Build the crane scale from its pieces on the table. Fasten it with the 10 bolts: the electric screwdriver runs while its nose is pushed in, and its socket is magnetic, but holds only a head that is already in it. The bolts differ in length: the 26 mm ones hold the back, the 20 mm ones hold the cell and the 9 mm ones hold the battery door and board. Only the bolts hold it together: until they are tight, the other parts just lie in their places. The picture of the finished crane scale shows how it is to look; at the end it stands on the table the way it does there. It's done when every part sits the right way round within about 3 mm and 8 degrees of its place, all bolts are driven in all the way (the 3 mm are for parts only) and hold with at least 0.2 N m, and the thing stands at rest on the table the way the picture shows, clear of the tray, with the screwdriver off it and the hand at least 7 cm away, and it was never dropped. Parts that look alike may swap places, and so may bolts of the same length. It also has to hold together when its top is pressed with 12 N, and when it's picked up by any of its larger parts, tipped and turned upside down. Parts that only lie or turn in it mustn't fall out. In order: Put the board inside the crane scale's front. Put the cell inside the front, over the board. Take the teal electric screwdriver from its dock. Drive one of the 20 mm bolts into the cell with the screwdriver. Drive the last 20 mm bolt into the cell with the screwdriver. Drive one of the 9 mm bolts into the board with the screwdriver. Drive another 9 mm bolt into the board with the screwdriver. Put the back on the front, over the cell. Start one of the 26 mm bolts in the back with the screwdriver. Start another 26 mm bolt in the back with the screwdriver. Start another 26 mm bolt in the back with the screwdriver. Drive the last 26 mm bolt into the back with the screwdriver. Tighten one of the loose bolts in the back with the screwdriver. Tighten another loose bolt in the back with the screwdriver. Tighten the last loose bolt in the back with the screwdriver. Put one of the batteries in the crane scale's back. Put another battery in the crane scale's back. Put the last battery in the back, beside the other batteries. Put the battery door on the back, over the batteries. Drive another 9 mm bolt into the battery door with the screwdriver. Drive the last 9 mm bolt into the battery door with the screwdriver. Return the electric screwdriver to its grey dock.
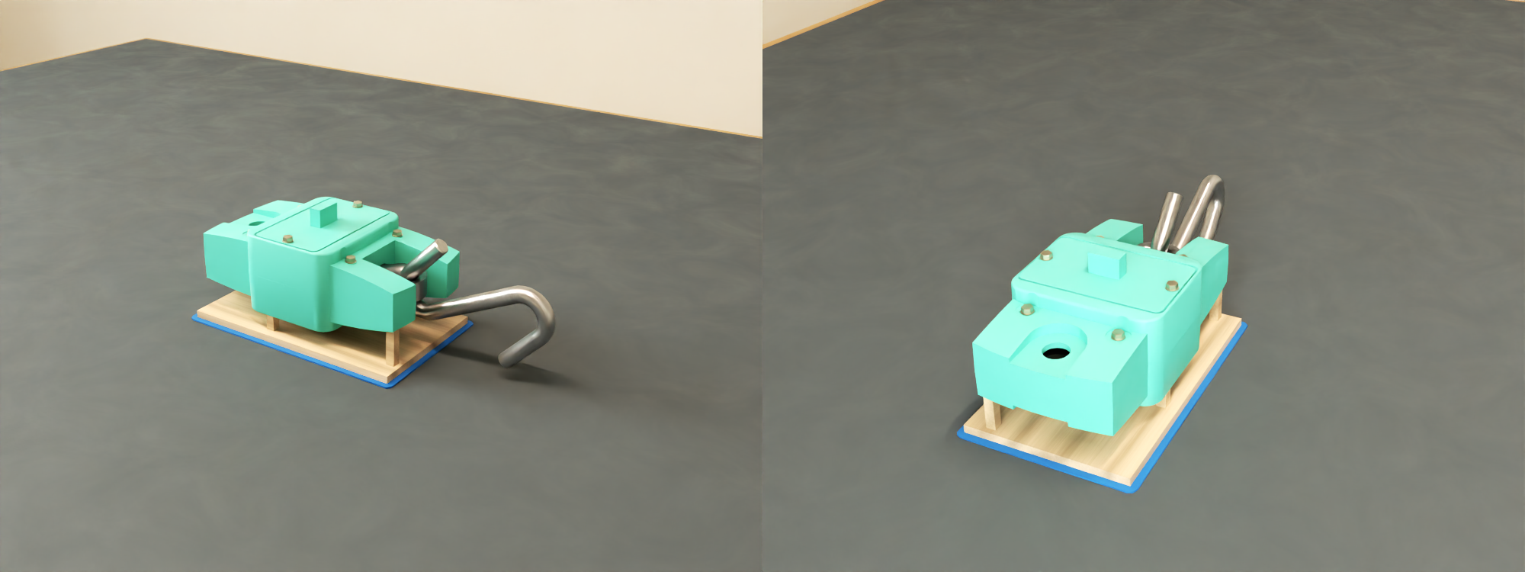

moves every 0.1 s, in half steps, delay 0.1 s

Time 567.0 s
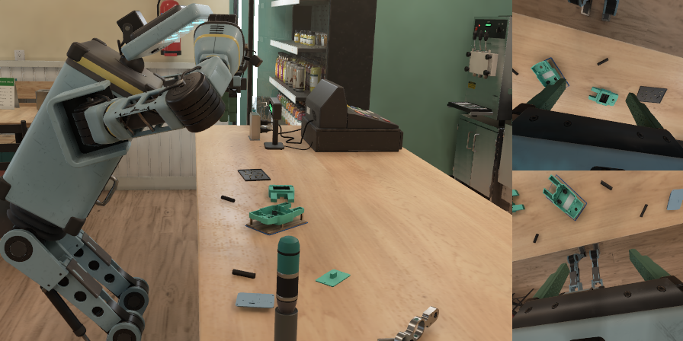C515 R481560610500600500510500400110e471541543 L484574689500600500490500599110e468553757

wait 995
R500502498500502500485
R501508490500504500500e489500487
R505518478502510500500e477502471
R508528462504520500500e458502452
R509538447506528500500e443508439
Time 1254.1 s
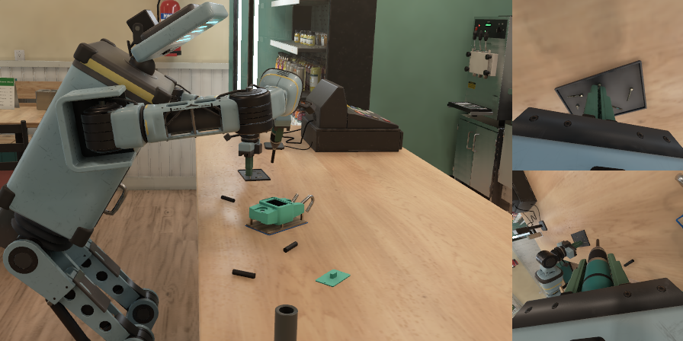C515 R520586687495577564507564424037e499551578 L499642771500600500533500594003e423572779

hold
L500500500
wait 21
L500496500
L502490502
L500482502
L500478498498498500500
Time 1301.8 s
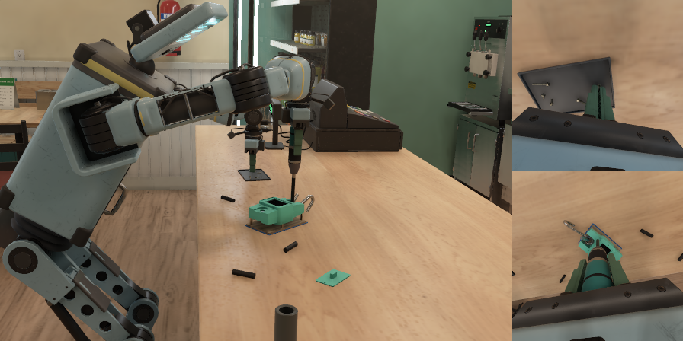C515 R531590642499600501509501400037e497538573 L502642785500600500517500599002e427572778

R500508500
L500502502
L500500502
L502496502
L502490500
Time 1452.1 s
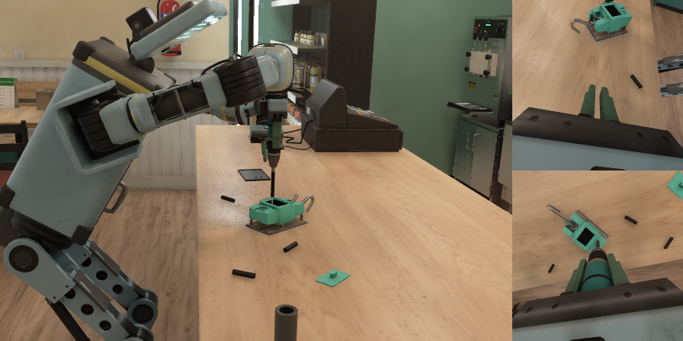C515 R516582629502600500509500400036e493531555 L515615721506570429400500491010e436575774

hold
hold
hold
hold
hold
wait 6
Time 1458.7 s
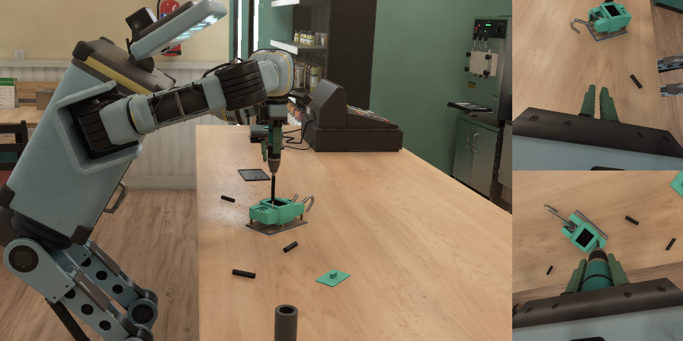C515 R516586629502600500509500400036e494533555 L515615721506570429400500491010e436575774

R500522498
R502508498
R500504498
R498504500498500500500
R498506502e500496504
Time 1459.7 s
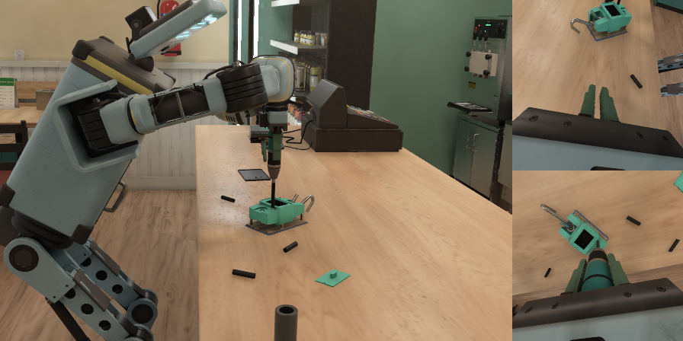C515 R517590629502600500509500400036e494535555 L515615721506570429400500491010e436575774

hold
hold
R500504498
hold
hold
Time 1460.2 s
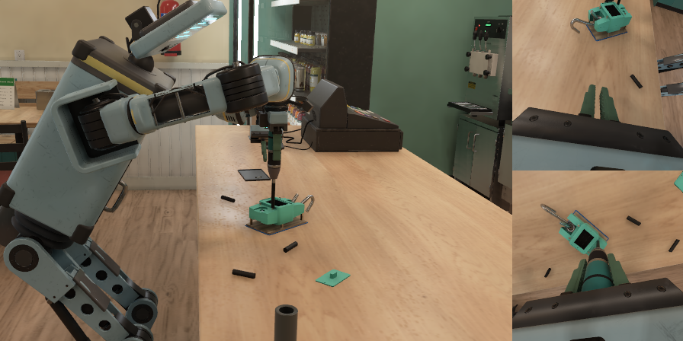C515 R517591629502600500509500400036e494535555 L515615721506570429400500491010e436575774

R498506500
hold
hold
R498504498
hold
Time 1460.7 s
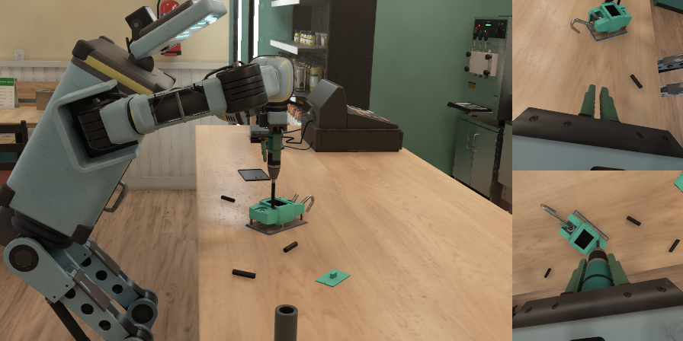C515 R516591629502600500509500400036e494535554 L515615721506570429400500491010e436575774

hold
hold
hold
R500506498
hold
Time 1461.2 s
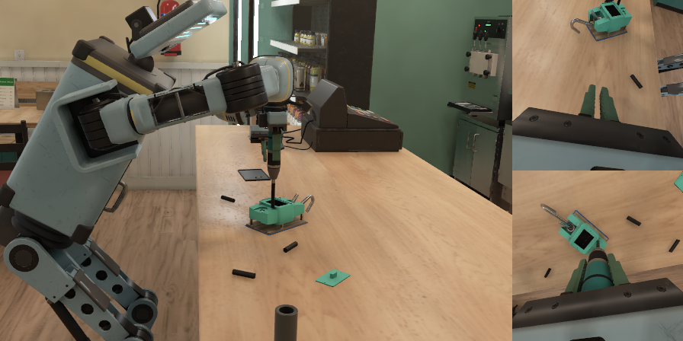C515 R516591629502600500509500400036e494535554 L515615721506570429400500491010e436575774

hold
hold
hold
hold
hold
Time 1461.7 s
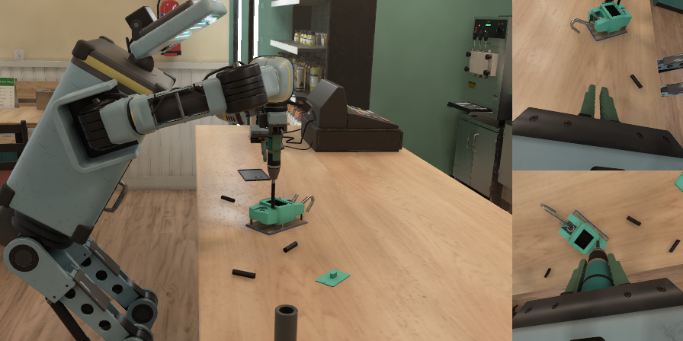C515 R516591629502600501509500400036e494535554 L515615721506570429400500491010e436575774

hold
R498506498
hold
R500506500
hold
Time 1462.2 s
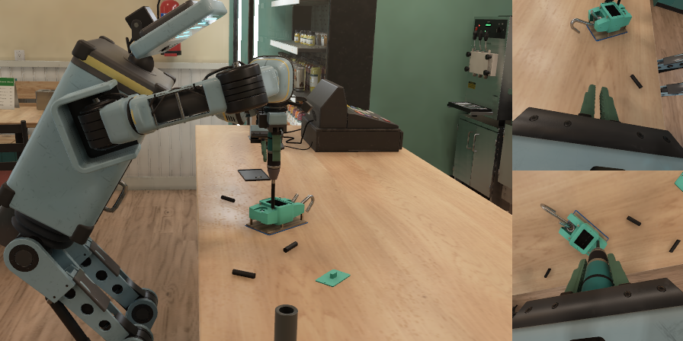C515 R516591629502600501509500400036e494535554 L515615721506570429400500491010e436575774

hold
R500506498
hold
R500506498
hold
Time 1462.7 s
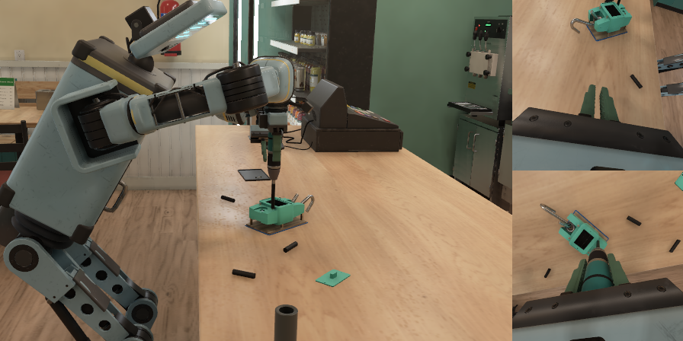C515 R516591629502600501509500400036e495535554 L515615721506570429400500491010e436575774

hold
hold
R500506500
hold
hold
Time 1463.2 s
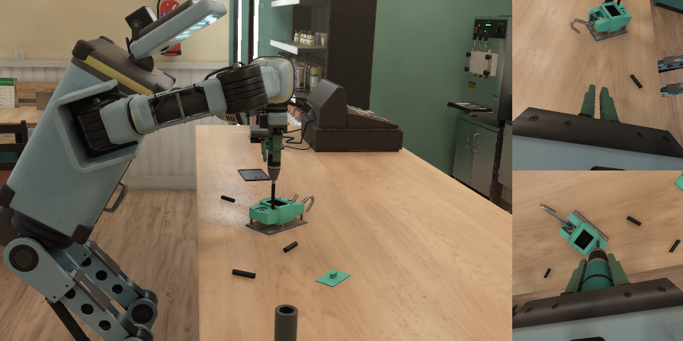C515 R517591629502600500509500400036e495535554 L515615721506570429400500491010e436575774

R500506498
hold
R500506498
hold
R500506500
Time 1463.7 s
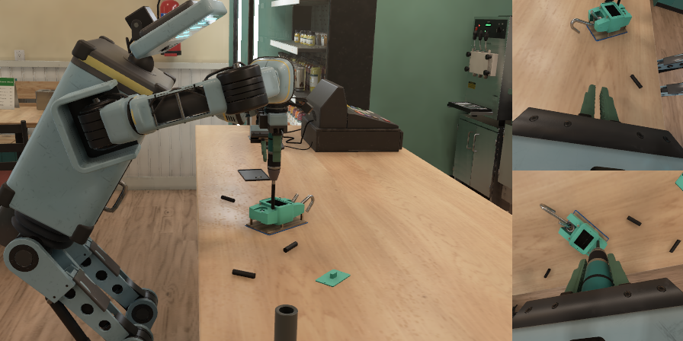C515 R517592629502600501509500400036e495535554 L515615721506570429400500491010e436575774

hold
hold
R498504500
hold
R500504498
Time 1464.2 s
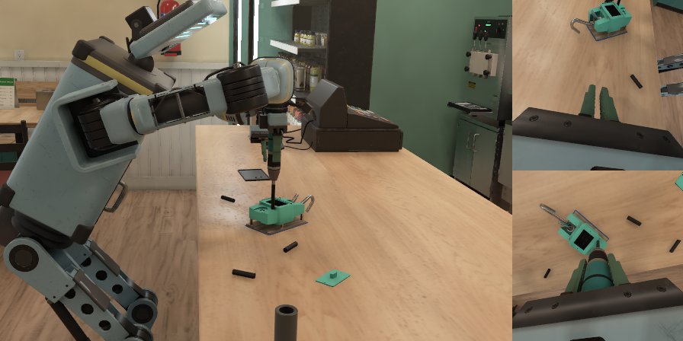C515 R516592629502600500509500400036e495535555 L515615721506570429400500491010e436575774

hold
R500506498
hold
hold
hold
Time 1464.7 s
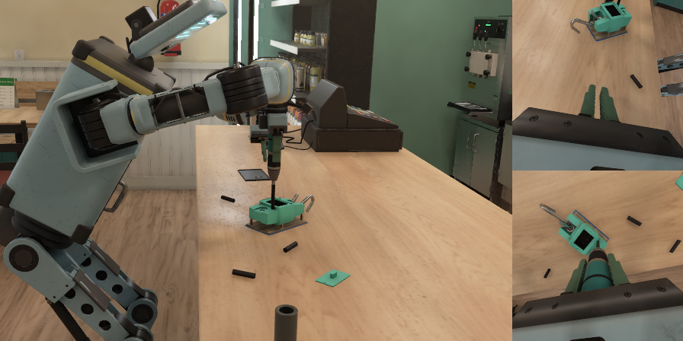C515 R516592629502600500509500400036e495535554 L515615721506570429400500491010e436575774

R500506498
hold
hold
hold
hold
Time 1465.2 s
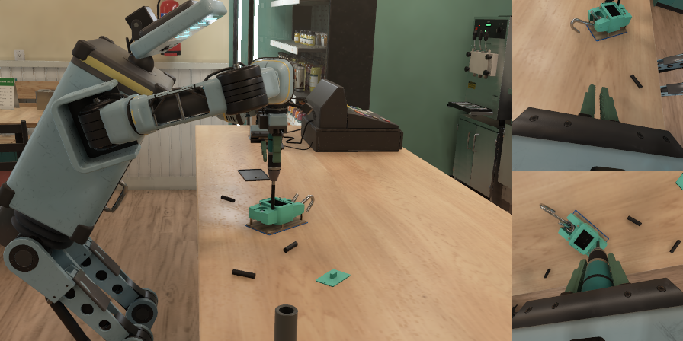C515 R516592629502600501509500400036e495536554 L515615721506570429400500491010e436575774

hold
hold
hold
hold
hold
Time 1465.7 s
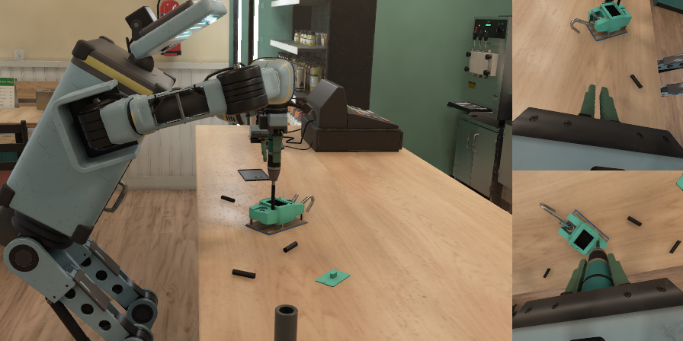C515 R516592629502600501510500401036e495536554 L515615721506570429400500491010e436575774

hold
hold
hold
hold
hold
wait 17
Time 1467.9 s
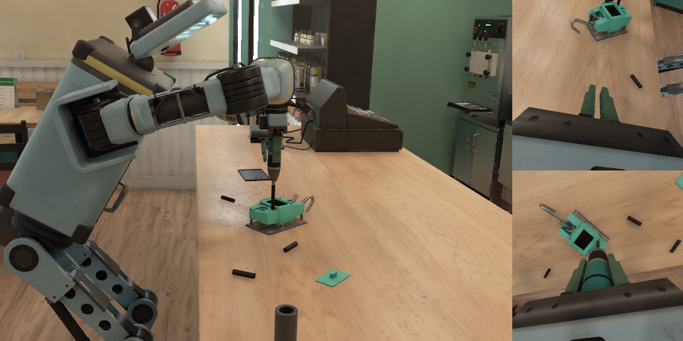C515 R516592629502600501509500400036e495536554 L515615721506570429400500491010e436575774

hold
hold
hold
hold
hold
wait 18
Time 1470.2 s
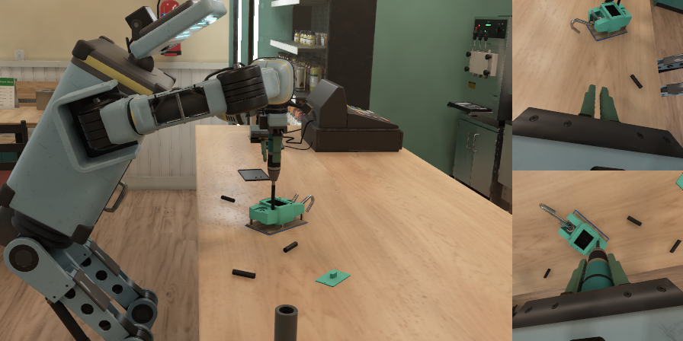C515 R516592629502600501509500400036e495536554 L515615721506570429400500491010e436575774

hold
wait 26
R502504500
hold
hold
hold
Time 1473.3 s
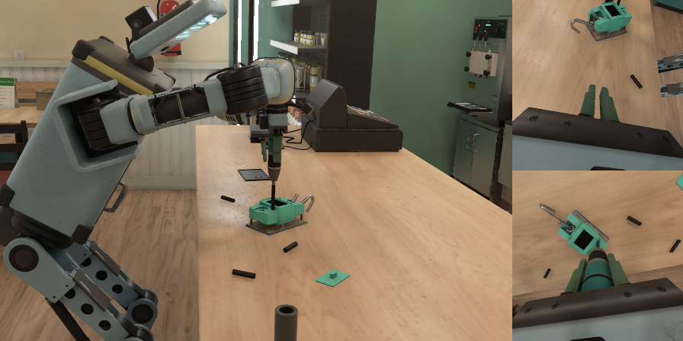C515 R517592629501600500509500400036e495536555 L515615721506570429400500491010e436575774

hold
hold
hold
hold
hold
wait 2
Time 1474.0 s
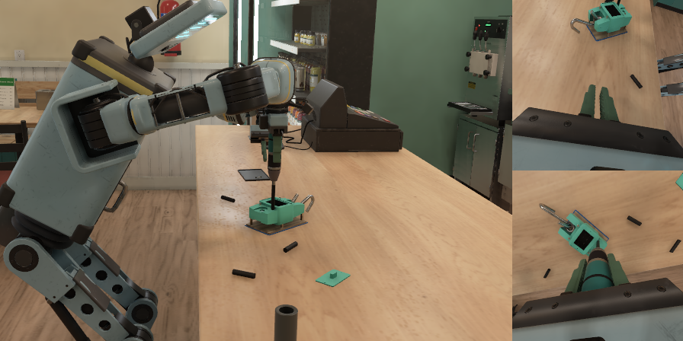C515 R517592629501600500509500400036e495536555 L515615721506570429400500491010e436575774

hold
hold
hold
hold
hold
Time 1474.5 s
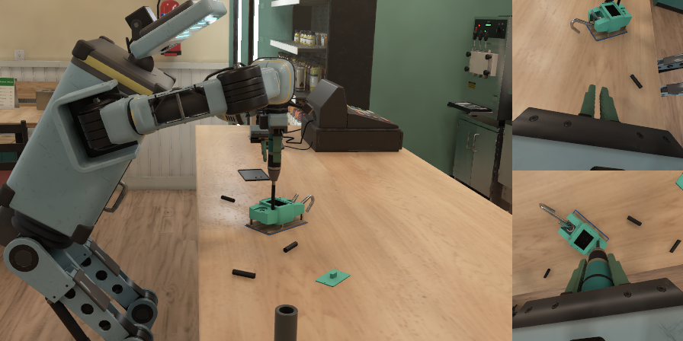C515 R517592629501600500509500400036e495536555 L515615721506570429400500491010e436575774

hold
hold
hold
hold
hold
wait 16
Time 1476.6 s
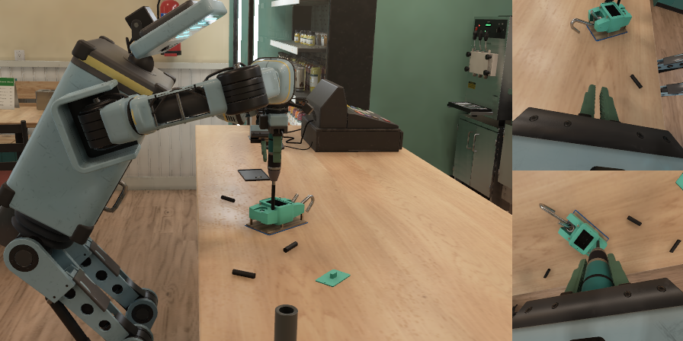C515 R517592629501600500509500400036e495536555 L515615721506570429400500491010e436575774

hold
hold
hold
hold
hold
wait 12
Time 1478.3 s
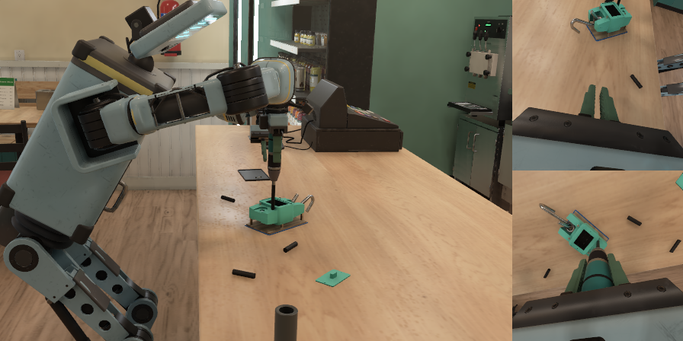C515 R517592629501600500509500400036e495536555 L515615721506570429400500491010e436575774

hold
hold
hold
hold
hold
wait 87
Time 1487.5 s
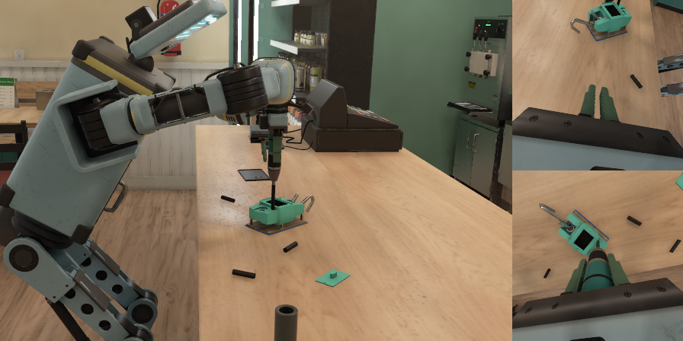C515 R517592629501600500509500400036e495536555 L515615721506570429400500491010e436575774

hold
hold
hold
hold
hold
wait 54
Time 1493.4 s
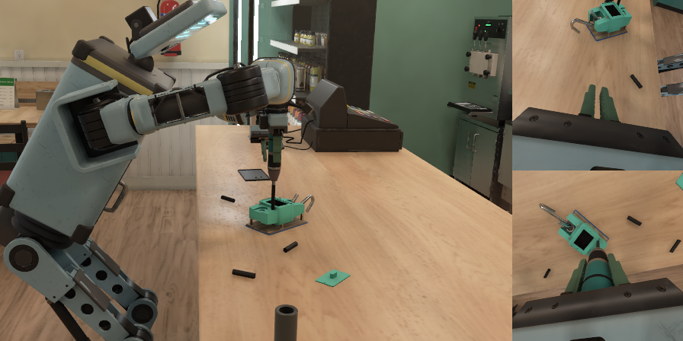C515 R517592629501600500509500400036e495536555 L515615721506570429400500491010e436575774

hold
hold
hold
hold
hold
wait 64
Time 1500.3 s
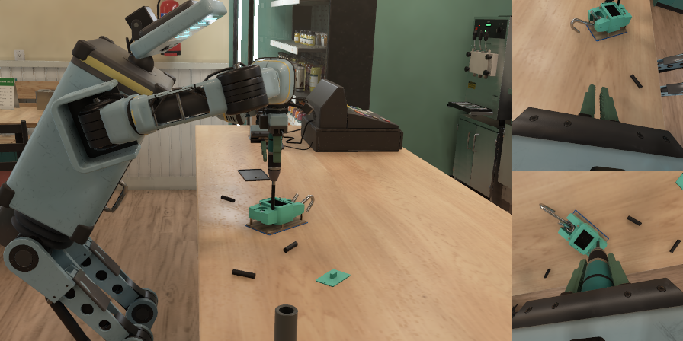C515 R517592629501600500509500400036e495536555 L515615721506570429400500491010e436575774

hold
hold
hold
hold
hold
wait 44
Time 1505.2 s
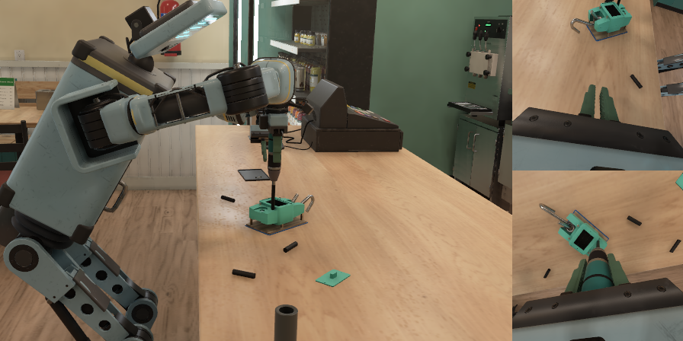C515 R517592629501600500509500400036e495536555 L515615721506570429400500491010e436575774

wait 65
R500508498
R500510498
hold
hold
R500508498
hold
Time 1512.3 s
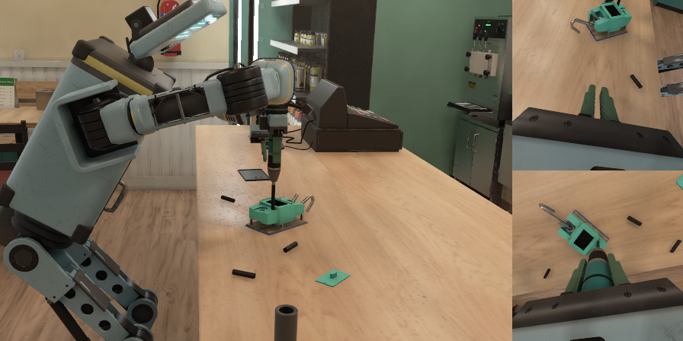C515 R517592629502600500509500400036e495536554 L515615721506570429400500491010e436575774

hold
hold
hold
hold
R500508500
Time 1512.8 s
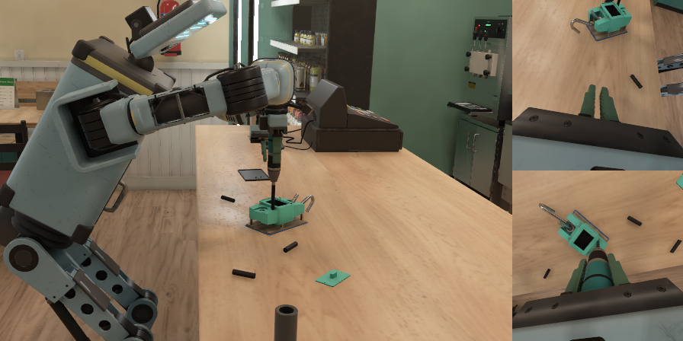C515 R517592629502600500509500400036e495536554 L515615721506570429400500491010e436575774

hold
hold
hold
hold
hold
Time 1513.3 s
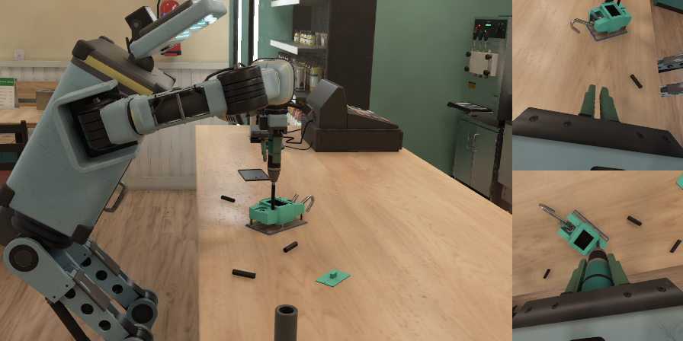C515 R517593629502600500509500400036e495536555 L515615721506570429400500491010e436575774

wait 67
R500506498
hold
R500504500
R500502500
hold
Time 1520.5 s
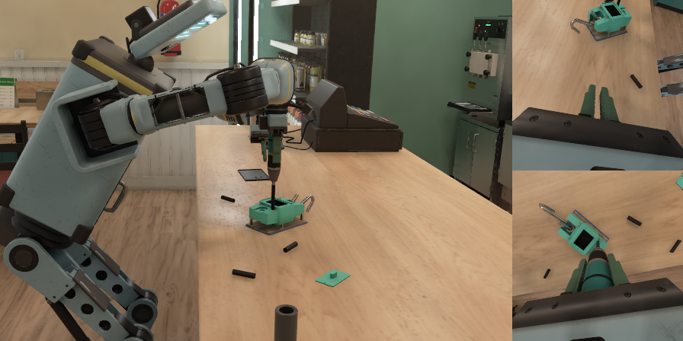C515 R517592629502600500509500400036e495536555 L515615721506570429400500491010e436575774

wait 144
R500504498
R500502498
R500500498
R500498498
R500498498
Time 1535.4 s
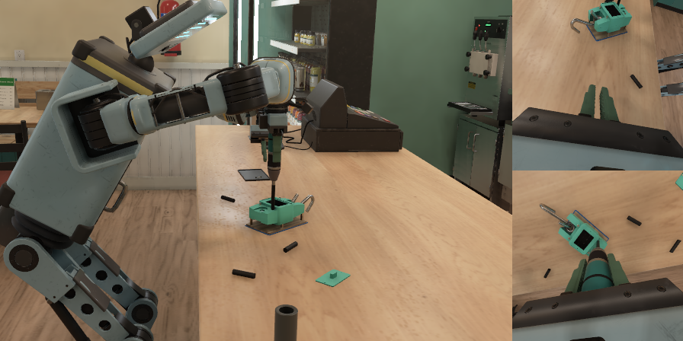C515 R517592629502600500509500400036e495536554 L515615721506570429400500491010e436575774

hold
hold
hold
hold
hold
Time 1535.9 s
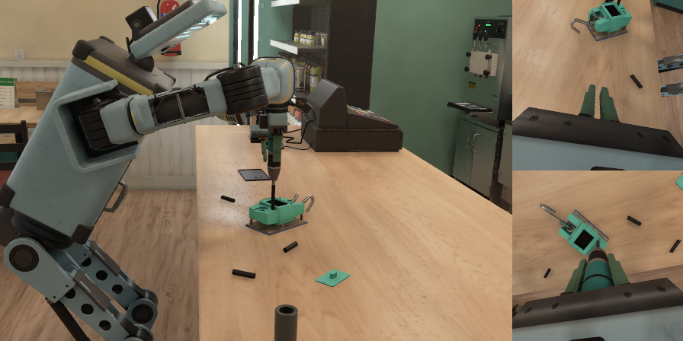C515 R517592629502600501509500400036e495536554 L515615721506570429400500491010e436575774

hold
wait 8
R498500500
R500504500
R500506500
R500508498
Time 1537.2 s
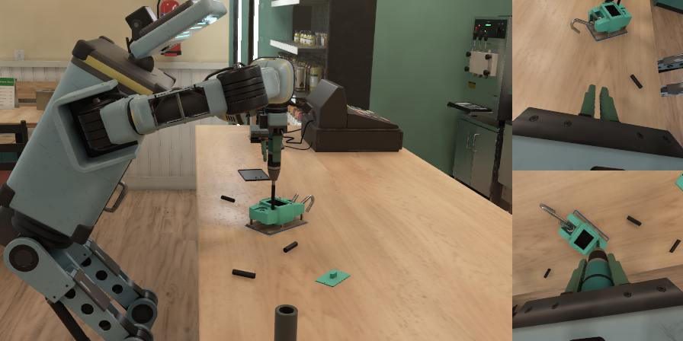C515 R517592629502600500509500400036e495536554 L515615721506570429400500491010e436575774

R498512498
R498512498
R498510500
hold
hold
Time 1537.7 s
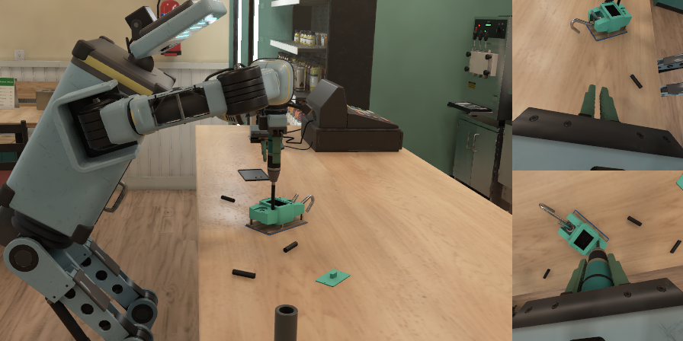C515 R516593629502600500509500400036e495536554 L515615721506570429400500491010e436575774

hold
hold
hold
hold
hold
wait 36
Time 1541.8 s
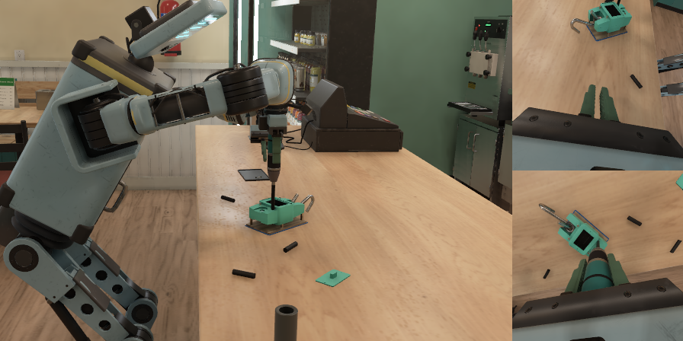C515 R516593629502600500509500400036e495536555 L515615721506570429400500491010e436575774

hold
hold
hold
hold
hold
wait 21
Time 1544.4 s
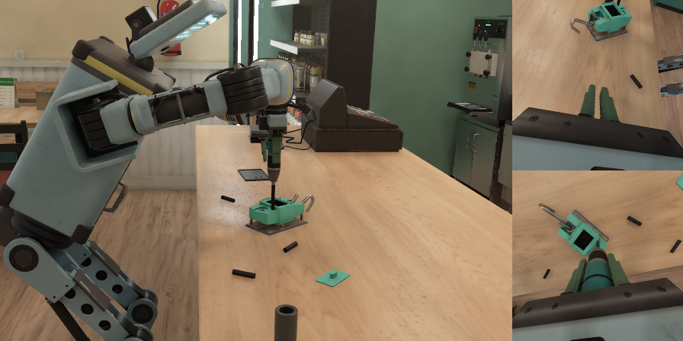C515 R516593629502600500509500400036e495536555 L515615721506570429400500491010e436575774

hold
hold
hold
hold
hold
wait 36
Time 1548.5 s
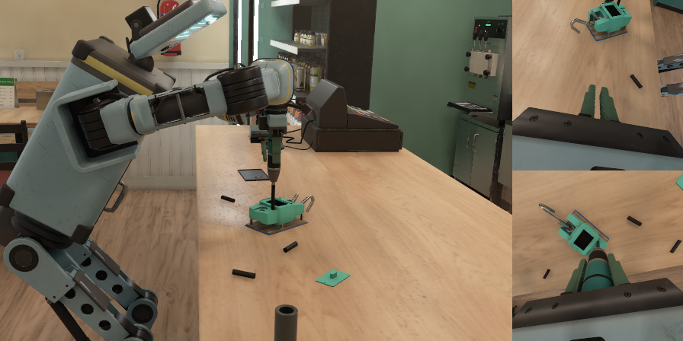C515 R516593629502600500509500400036e495536555 L515615721506570429400500491010e436575774

hold
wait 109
R498508498
R498504498
R500500498
R502496498
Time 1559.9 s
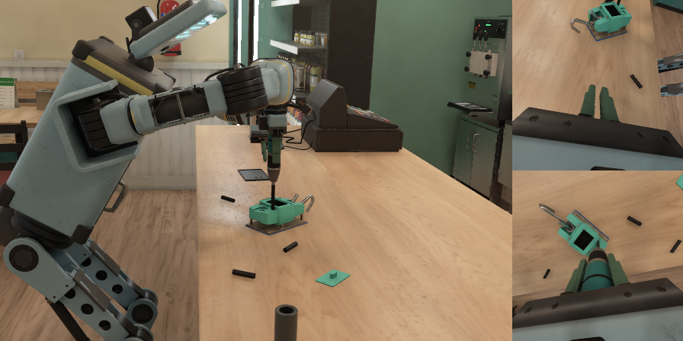C515 R516592629502600500509500400036e495536554 L515615721506570429400500491010e436575774

R502490498
R500482500
R500470506
R503464516e495478520
R508474532500500498500
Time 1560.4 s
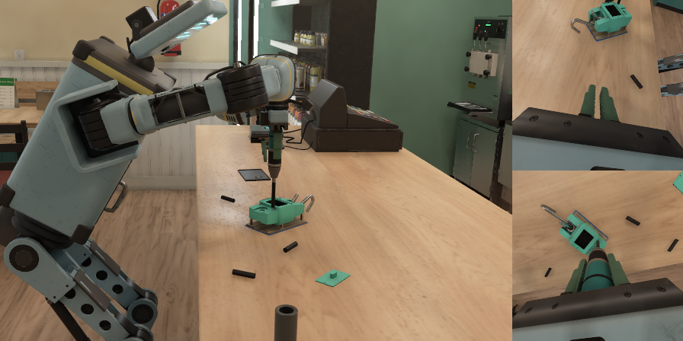C515 R517589629501600500509500400036e495534555 L515615721506570429400500491010e436575774

R513484551
R517490567
R517500575
R515504569502500498500
R509502549
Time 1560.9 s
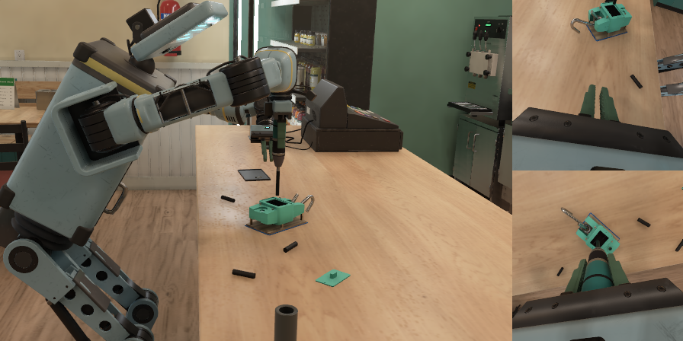C515 R520585644502600500509499400036e496533571 L515615721506570429400500491010e436575774

R506500528
R501502510e499496512
hold
R500500500
hold
